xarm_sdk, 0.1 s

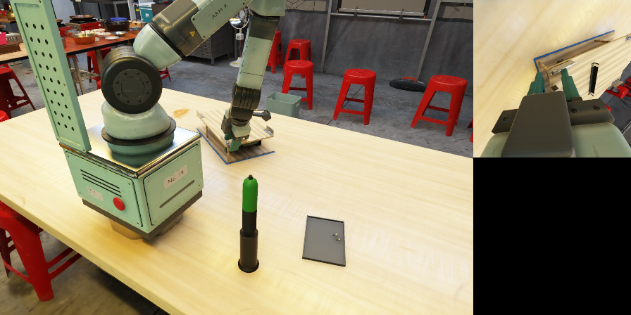R 346 -47 79, 25 39 -88, 47 75 47, 37. Camera -430 -567 579, 72 46 -51, 54 -84 -1
arm.set_servo_cartesian([345.5, -47.3, 78.8, 152.1, 0.1, 147.7])
arm.set_gripper_position(330)

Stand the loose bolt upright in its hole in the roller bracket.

arm.set_servo_cartesian([344.3, -50.0, 84.0, 152.1, 0.1, 147.6])
